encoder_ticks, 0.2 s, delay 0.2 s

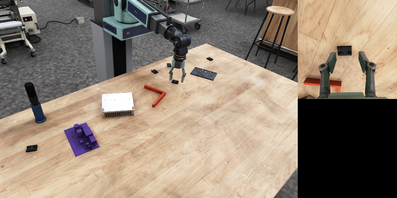R joints 6 82 55 53 0 -82 52, 610 -61 32, 1 -1 -100, 84 54 0, 56. Torso joints 605. Base. Camera 1335 -912 723, -59 53 -61, 64 77 4
2115,2985,55,53,2047,1114,2637,56,605,0,0,2048

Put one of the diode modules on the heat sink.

2113,2966,51,49,2047,1132,2640,56,605,0,0,2048
